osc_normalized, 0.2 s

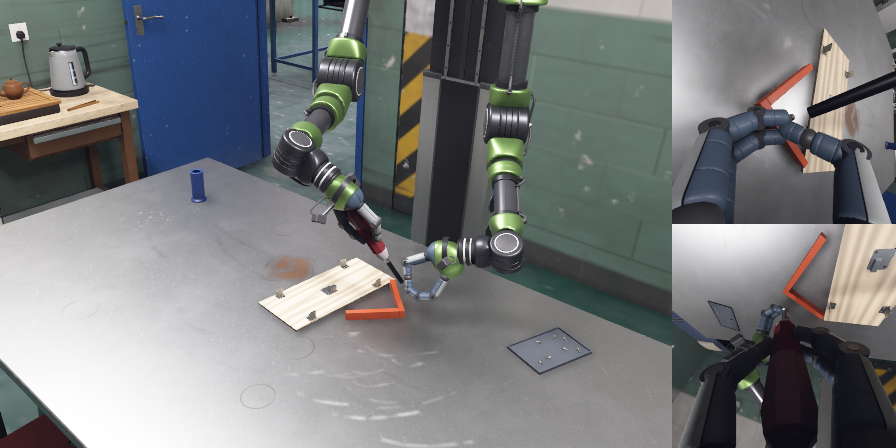R 521 165 206, -41 34 -85, -14 -94 -31, 19, tips 0 -18 145, 12 18 146, -12 18 146. L 450 220 55, 56 -47 -69, 3 -81 58, 0, tips 0 4 128, 12 -4 130, -12 -3 131. Base. Camera 1447 882 836, -67 -59 -46, -67 75 2

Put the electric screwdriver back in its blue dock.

[-0.002, 0.002, 0.002, 0.005, 0.005, 0.002, 0.94, 0.000, 0.000, 0.000, 0.000, 0.000, 0.000, 0.000, 0.000, 0.000, 0.000, 0.000, 0.005, 0.000, 0.000, 0.000, 1.00, 0.000, 0.000, 0.000, 0.000, 0.000, 0.000, 0.000, 0.000, 0.000, 0.000, 0.000, 0.000]
